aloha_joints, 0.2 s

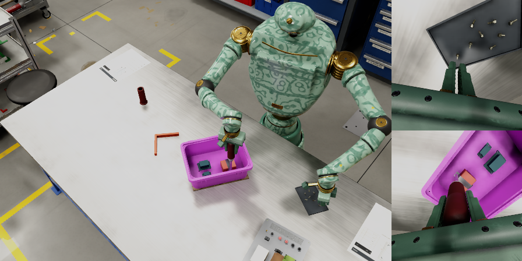R joints 75 16 -62 82 115 -136 -77, 532 -86 201, 0 0 -100, 9 -100 0, 35. L joints 80 48 -99 80 100 -83 157, 513 359 40, -2 12 -99, -99 -12 0, 7. Torso joints 325. Base. Camera 1448 301 1521, -55 -34 -76, -47 88 -6
[1.390, 0.844, -1.736, 1.388, 1.748, -1.452, 2.743, 0.06, 1.306, 0.285, -1.080, 1.434, 2.011, -2.365, -1.352, 0.32, 0.325, 0.000, 0.000, 0.000]

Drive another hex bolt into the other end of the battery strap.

[1.390, 0.844, -1.736, 1.389, 1.747, -1.452, 2.744, 0.08, 1.304, 0.285, -1.078, 1.432, 2.007, -2.364, -1.356, 0.20, 0.325, 0.000, 0.000, 0.000]
